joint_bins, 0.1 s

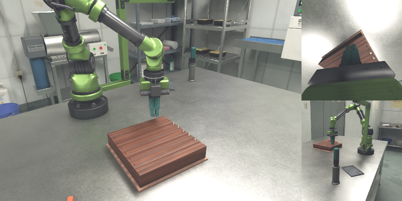R joints 39 35 72 122 -60 64 71, 321 113 82, 0 0 -100, 53 85 0, 6. Camera 847 -312 432, -72 56 -41, 62 78 -2

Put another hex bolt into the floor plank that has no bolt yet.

125 130 124 128 126 126 130 0
